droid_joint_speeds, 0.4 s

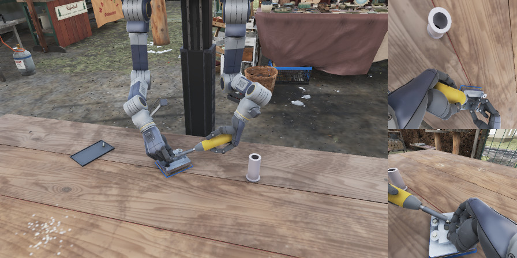R joints -4 14 -17 76 37 -52 0, 480 54 35, -18 51 -84, 94 34 0, 0, tips 17 40 106, 19 55 107, 7 45 63, -11 43 56, -22 42 51. L joints 8 3 18 98 37 -94 79, 432 189 90, 31 -91 -29, -15 -35 93, 27, tips 16 -24 124, 24 -67 125, 6 -67 125, -11 -43 56, -22 -42 51. Torso joints 620. Base. Camera 1216 359 662, -81 -24 -54, -26 96 -4

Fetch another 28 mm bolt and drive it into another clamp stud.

[0.00, 0.00, 0.00, 0.00, 0.00, 0.00, 0.00, 1.00, 0.000, 0.000, 0.000, 0.000, 0.000, 0.000, 0.000, 0.000, 0.000, 0.000, 0.000, 0.000, 0.000, 0.000, 0.000, 0.00, -0.02, 0.00, 0.01, 0.01, 0.01, 0.00, 0.87, 0.001, 0.001, -0.002, 0.000, 0.000, 0.000, 0.000, 0.000, 0.000, 0.000, 0.000, 0.000, 0.000, 0.000, 0.000, 0.000, 0.000, 0.000, 0.000]
